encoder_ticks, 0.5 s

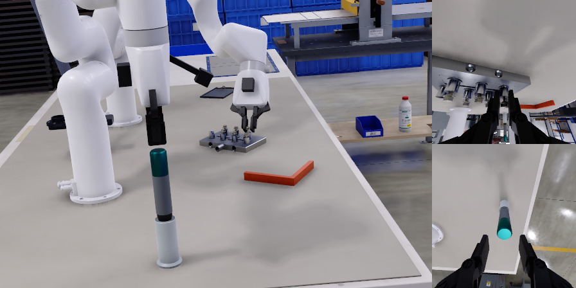R joints -20 -11 -41 119 -8 69 -62, 252 -718 265, 0 0 -100, 9 -100 0, 50. L joints 22 23 9 122 51 38 61, 462 -1 57, -15 -53 -83, 96 -29 1, 13. Camera 347 -1870 588, 1 95 -30, 100 -3 -7
1822,1925,1585,3406,1959,2837,1338,50,2294,2311,2151,3436,2630,2483,2739,13

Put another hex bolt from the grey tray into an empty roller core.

1822,1925,1585,3406,1959,2837,1338,50,2294,2311,2150,3436,2629,2483,2739,29
